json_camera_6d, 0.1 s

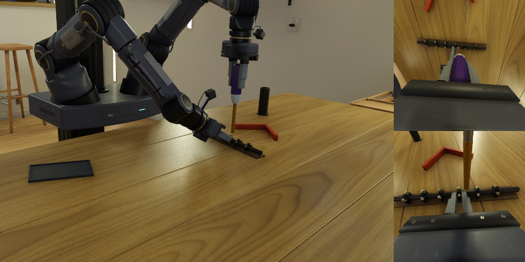R 90 21 1192, 65 38 65, 60 27 -75, 11. L 119 -144 1133, -6 95 30, 60 27 -75, 31. Base. Camera 397, 5 -95 -30
{"right": {"position": [0.090, 0.021, 1.192], "rotation": [0.462, -0.885, 0.053, 0.599, 0.267, -0.755], "gripper": 0.011}, "left": {"position": [0.119, -0.144, 1.133], "rotation": [0.800, -0.137, 0.584, 0.597, 0.273, -0.754], "gripper": 0.031}, "base": [0.000, 0.000, 0.000]}

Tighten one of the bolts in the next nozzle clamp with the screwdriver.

{"right": {"position": [0.090, 0.022, 1.193], "rotation": [0.464, -0.884, 0.056, 0.599, 0.266, -0.755], "gripper": 0.008}, "left": {"position": [0.113, -0.147, 1.147], "rotation": [0.800, -0.134, 0.584, 0.597, 0.274, -0.754], "gripper": 0.000}, "base": [0.000, 0.000, 0.000]}
